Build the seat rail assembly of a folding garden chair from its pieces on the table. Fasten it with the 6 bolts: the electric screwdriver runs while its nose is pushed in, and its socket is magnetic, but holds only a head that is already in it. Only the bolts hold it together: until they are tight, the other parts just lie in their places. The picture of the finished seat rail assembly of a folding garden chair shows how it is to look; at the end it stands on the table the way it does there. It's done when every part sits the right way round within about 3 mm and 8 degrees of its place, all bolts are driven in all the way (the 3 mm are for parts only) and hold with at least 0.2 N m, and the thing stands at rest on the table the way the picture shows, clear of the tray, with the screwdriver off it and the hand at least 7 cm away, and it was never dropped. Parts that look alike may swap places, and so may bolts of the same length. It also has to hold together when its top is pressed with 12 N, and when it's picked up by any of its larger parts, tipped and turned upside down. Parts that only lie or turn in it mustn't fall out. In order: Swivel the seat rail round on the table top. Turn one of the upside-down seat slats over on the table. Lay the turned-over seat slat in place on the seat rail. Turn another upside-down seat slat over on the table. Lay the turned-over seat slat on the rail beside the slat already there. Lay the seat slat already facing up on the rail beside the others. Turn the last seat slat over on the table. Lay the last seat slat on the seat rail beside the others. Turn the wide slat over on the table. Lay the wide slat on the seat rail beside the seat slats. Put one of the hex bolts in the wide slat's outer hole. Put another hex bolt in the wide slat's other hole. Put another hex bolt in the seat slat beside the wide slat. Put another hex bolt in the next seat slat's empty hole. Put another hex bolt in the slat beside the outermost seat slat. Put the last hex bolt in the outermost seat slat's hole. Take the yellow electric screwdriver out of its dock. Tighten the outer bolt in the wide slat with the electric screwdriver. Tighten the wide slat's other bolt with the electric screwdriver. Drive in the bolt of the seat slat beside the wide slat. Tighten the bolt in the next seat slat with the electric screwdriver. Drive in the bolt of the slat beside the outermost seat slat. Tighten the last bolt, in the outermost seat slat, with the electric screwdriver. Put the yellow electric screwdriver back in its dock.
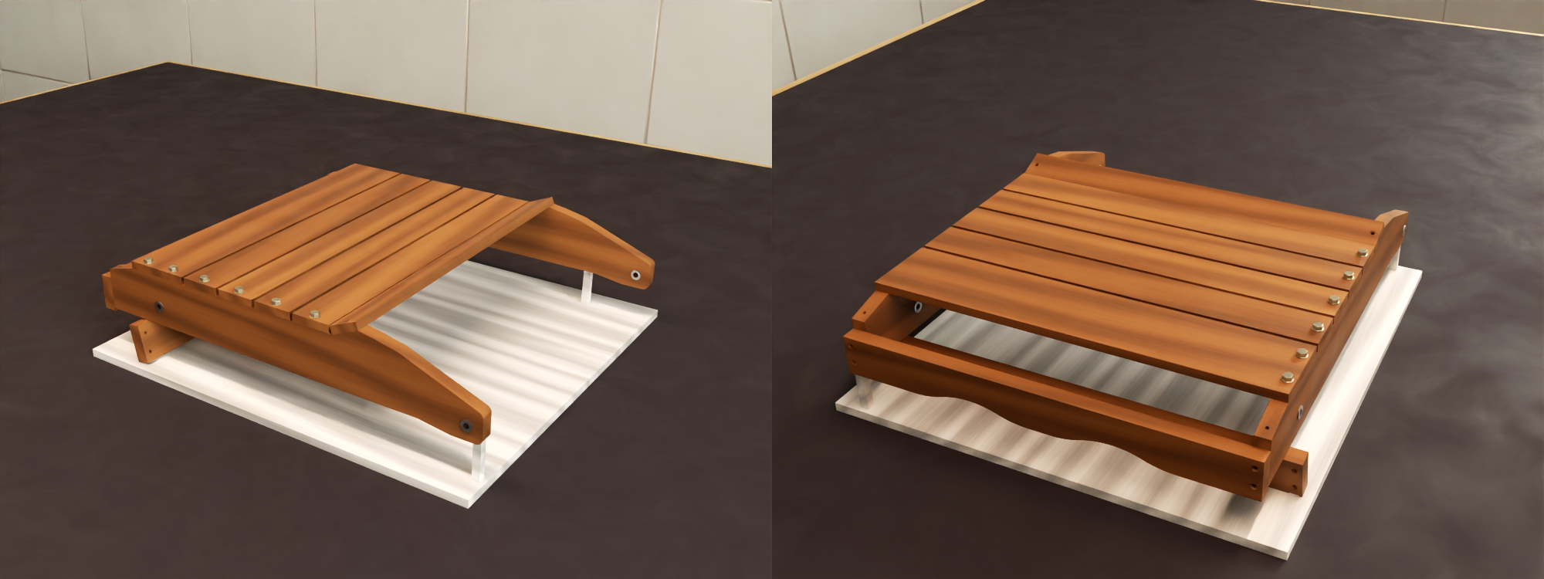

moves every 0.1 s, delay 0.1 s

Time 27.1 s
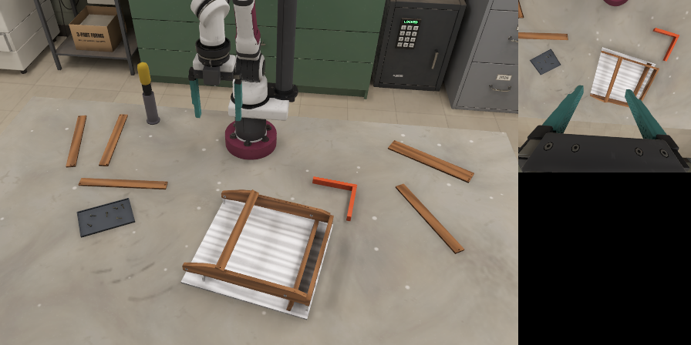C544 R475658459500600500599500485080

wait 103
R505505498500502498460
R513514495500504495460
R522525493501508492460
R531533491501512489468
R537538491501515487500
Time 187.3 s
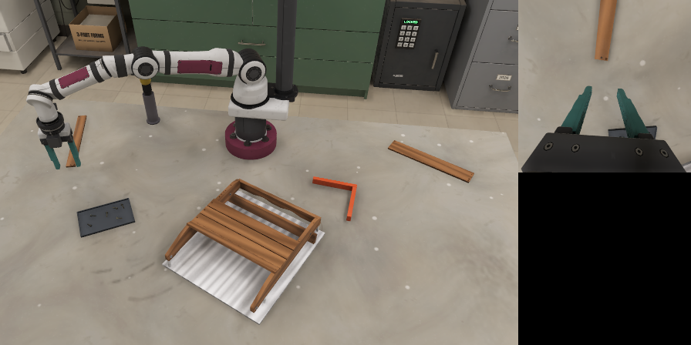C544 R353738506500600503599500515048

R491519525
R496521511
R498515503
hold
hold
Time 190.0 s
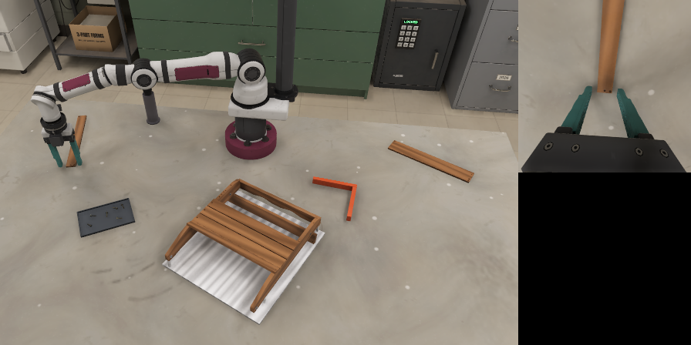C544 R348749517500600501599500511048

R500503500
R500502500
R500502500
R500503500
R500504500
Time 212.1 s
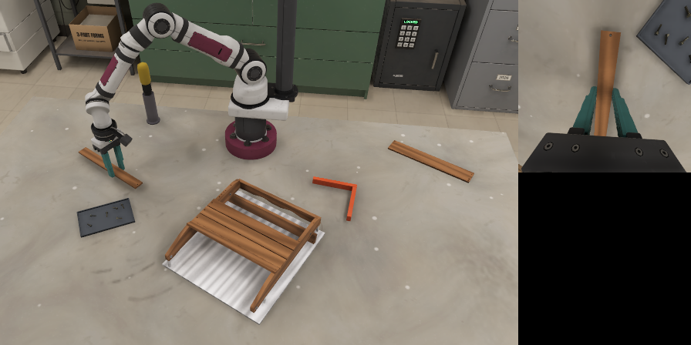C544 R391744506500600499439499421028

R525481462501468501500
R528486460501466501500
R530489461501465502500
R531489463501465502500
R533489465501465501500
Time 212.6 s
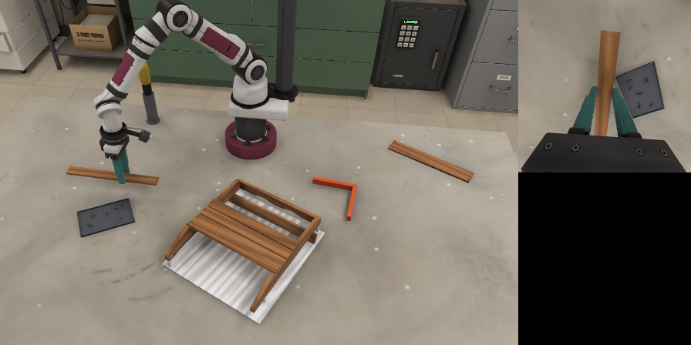C544 R403734488495600501491500400028

R534489466501465501500
R536490468501465501500
R537491470501465501500
R538492473501465502500
R540492475501465502500
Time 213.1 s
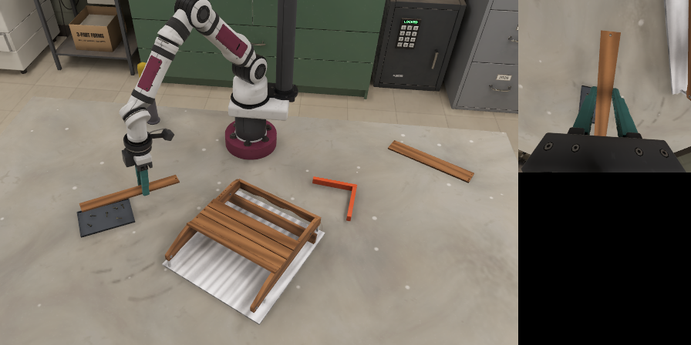C544 R421728471491600500552504415028

R541492478501465502500
R542492480502465502500
R542494482502465502500
R542494483502465502500
R543495485501465502500
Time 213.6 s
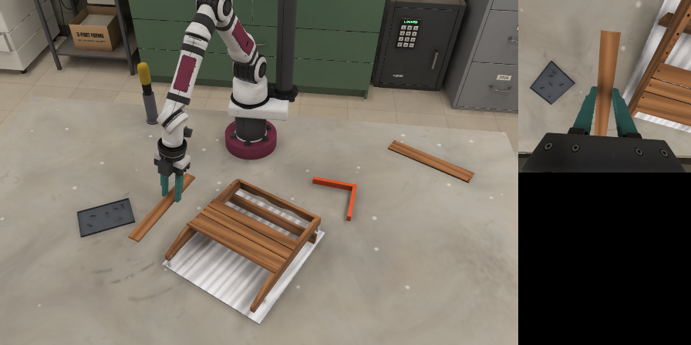C544 R442724459486599496592511463028

R544496488501465502500
R545498491501465502500
R545498493502465502500
R545498495502464503500
R545497498501465503500
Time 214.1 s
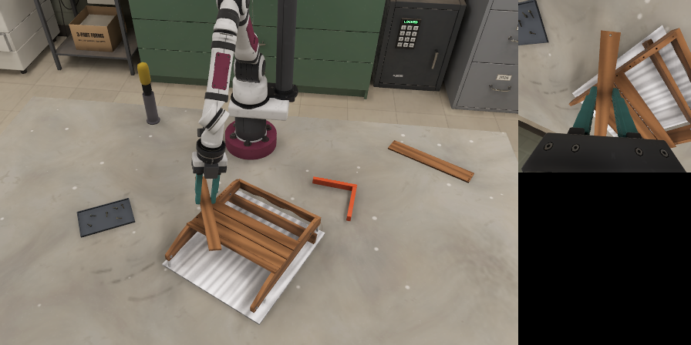C544 R465722453485598490595517525028

R544498500501465503500
R542500501501467502500
R535506503501473502500
R524513503501480501500
R513518502500489500500
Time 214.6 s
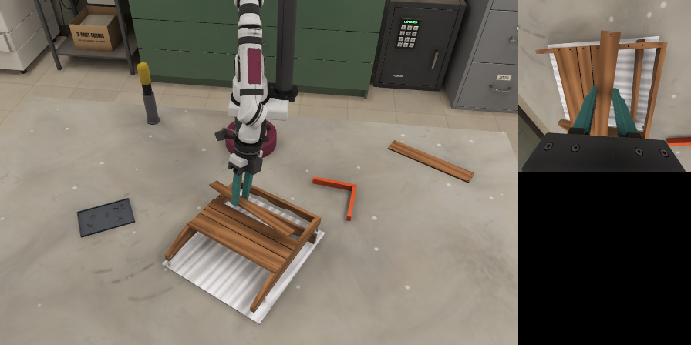C544 R487722453486598483563522574028

R505519501
R501511500
hold
hold
hold
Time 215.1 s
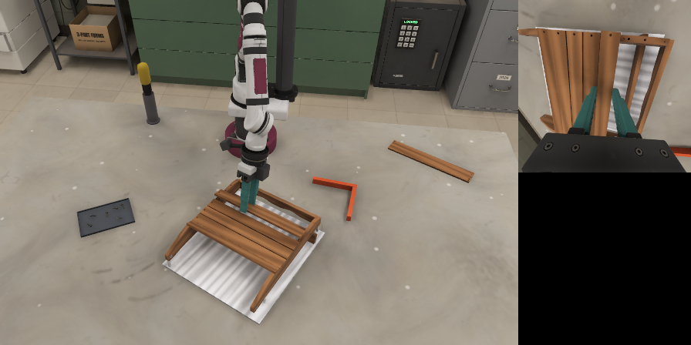C544 R490728453488598482556522580028

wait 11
R500502500
R500504500
R500504500
hold
R500502500
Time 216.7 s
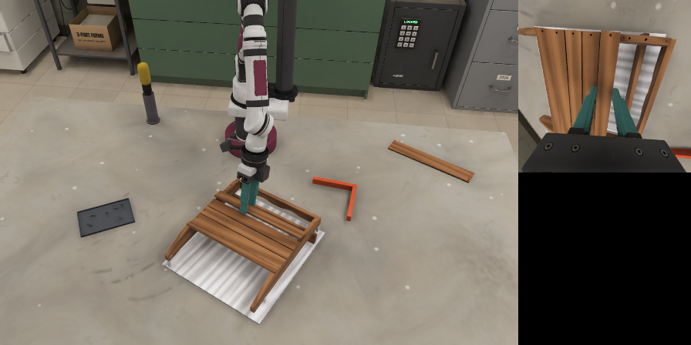C544 R490729453488598482556522580028

R500502500
R500502500
R500502500
R500502500
R500503500
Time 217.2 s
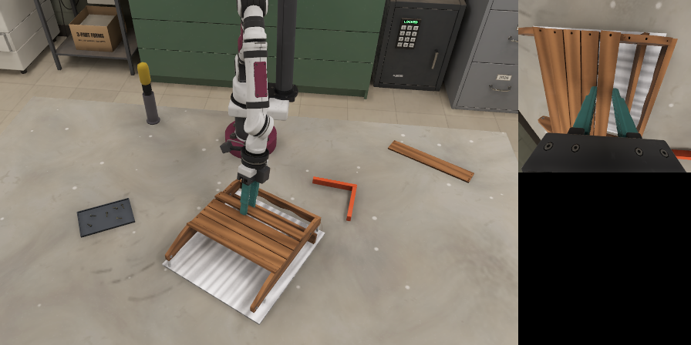C544 R490730453488598482556522580028

R500500500
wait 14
R500500500500500500514
R500500500500500500508
hold
hold
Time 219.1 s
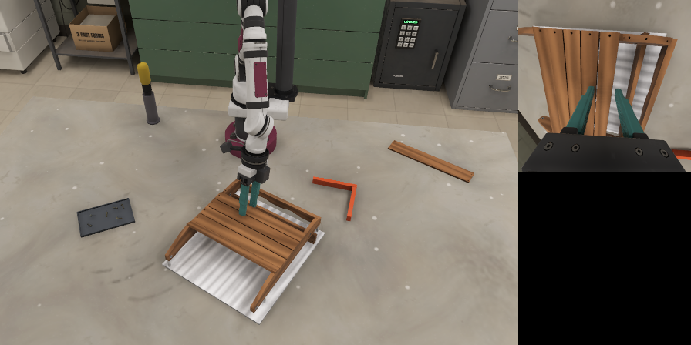C544 R490730453488598482556522580042

hold
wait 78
R500499500
R500489500
R502478500500500500531
R516475497500500499500
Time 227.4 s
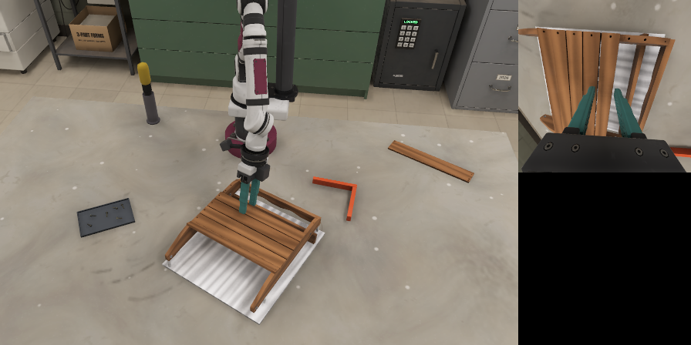C544 R490727453488598482556522580036

R532479494501500498500
R544490494501500497500
R551500495501500496500
R554505499501501496500
R554506502501501496500
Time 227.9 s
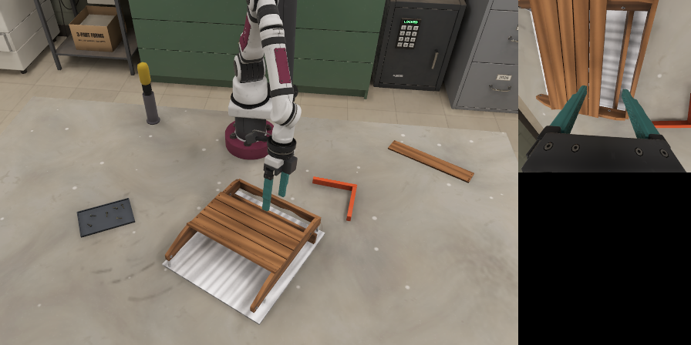C544 R510721451491598483557519580067

R554506506501500496500
R554506508501500496500
R554506511501500496500
R554506514502501496500
R552507518502501496500
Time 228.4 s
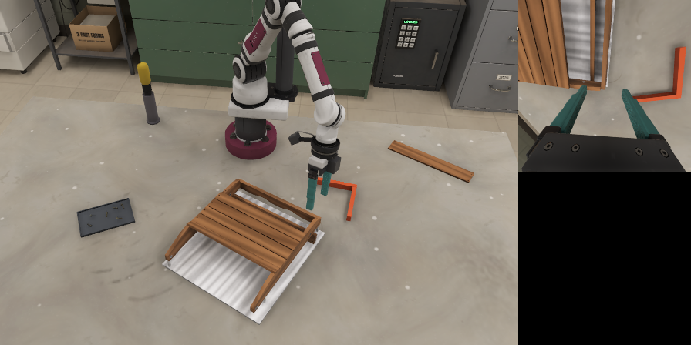C544 R539724455496599485559515579067

R550507522502500497500
R549507525502500497500
R548507527502500497500
R546507529503500497500
R544507531503500497500
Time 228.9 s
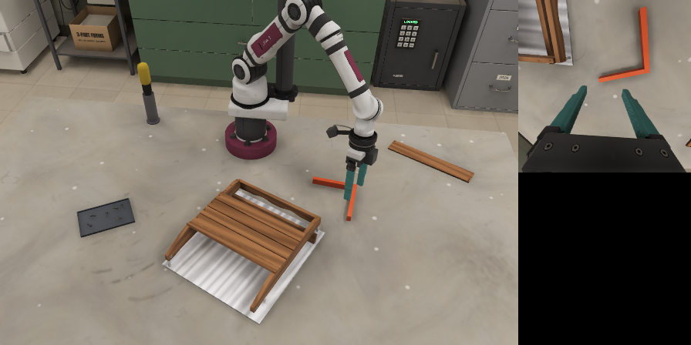C544 R564727468499599488560511579067

R542508534503500497500
R540508537
R538508539503501498500
R536509541
R533508543503500499500
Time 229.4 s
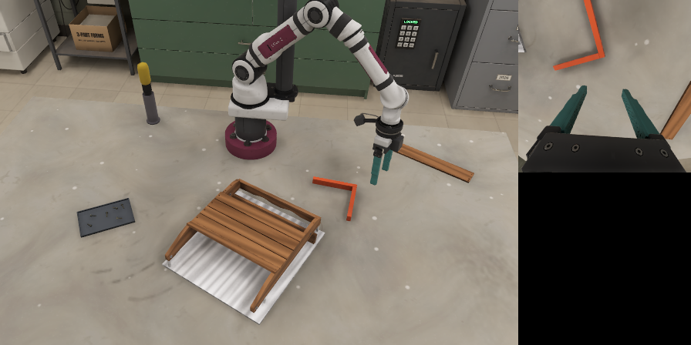C544 R585731487501600492561506579067

R531508544503500499500
R529508546503500499500
R526508547503500499500
R523508549503501499500
R521508550503501499500
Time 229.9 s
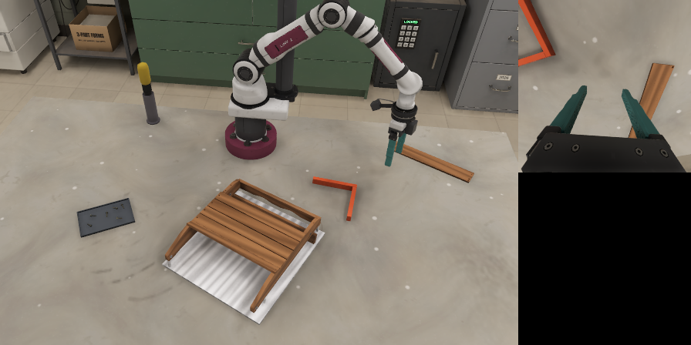C544 R600735511501600495561503579067

R518508551503500500500
R515508552503500500500
R512512547503500500500
R509516540503500500500
R505520526
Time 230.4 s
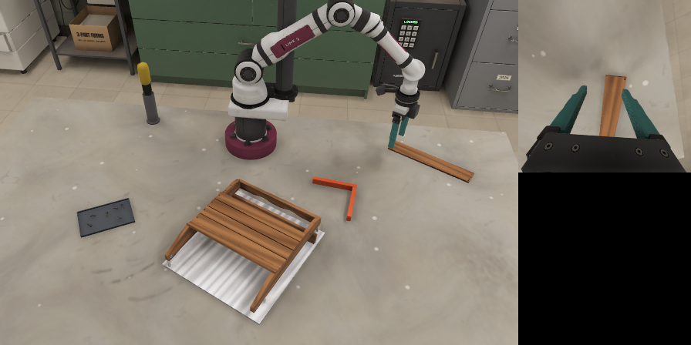C544 R608740536500600499562501579067

R502522511501500500500
R501515503
hold
R500501500
hold
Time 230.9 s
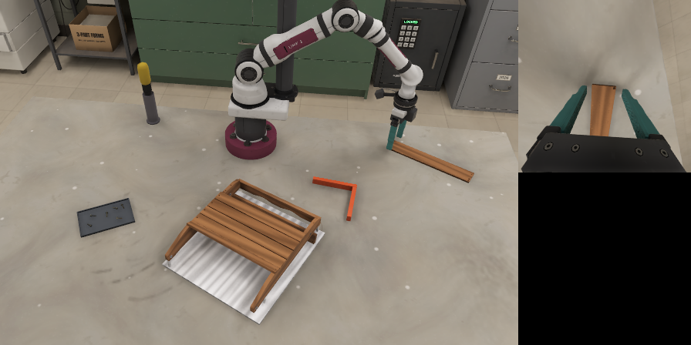C544 R609747541500600500562500579067

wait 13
R499501500
R498503500500501500500
R498504500
R499504500
R500504500
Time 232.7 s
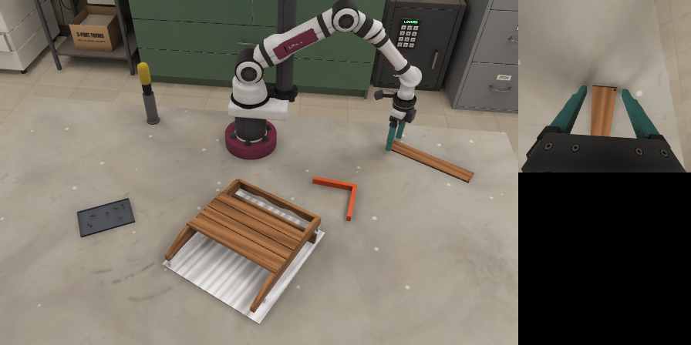C544 R608748541500600500562500578067

R500504500
R500503500
R500503500
R500503500
R500502500
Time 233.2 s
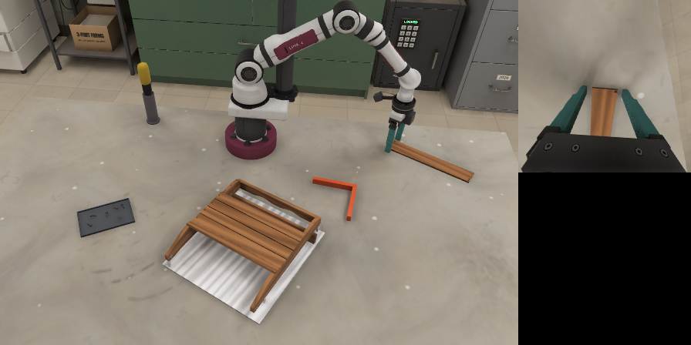C544 R608750541500600500562500578067

R500500500
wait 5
R500500500500500500460
R500500500500500500460
R500500500500500500460
hold
R500500500500500500460
